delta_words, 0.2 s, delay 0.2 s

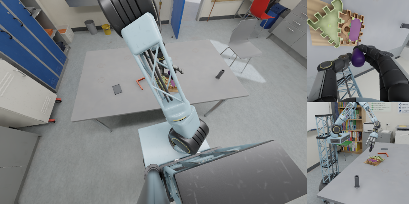R 150 676 649, 46 89 -6, 88 -45 11, 27, tips 0 -26 175, 30 10 177, 0 24 177, -30 95 176. Base. Camera 876, 0 88 48, 100 0 0

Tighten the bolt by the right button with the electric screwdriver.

R right 4 up 6 near 3 tipleft 3 close 15t500523491i500486494m500479492r500500500 B500500500
